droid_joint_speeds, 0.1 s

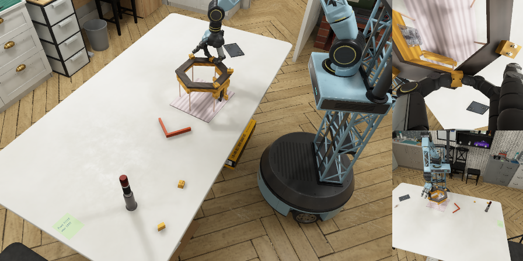R joints 20 30 14 110 -14 39 43, 678 -105 197, 4 -3 -100, 76 -65 5, 17, tips 0 -23 158, 30 113 167, 0 17 160, -30 114 165. Torso joints 504. Base. Camera 581 1306 1154, 9 -67 -73, -99 -13 0

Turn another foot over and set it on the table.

[0.00, 0.00, 0.00, 0.00, 0.00, 0.00, 0.00, 0.99, 0.000, 0.000, 0.000, 0.000, 0.000, 0.000, 0.000, 0.000, 0.000, 0.000, -0.017, 0.004, 0.000, 0.000, 0.000, 0.00]
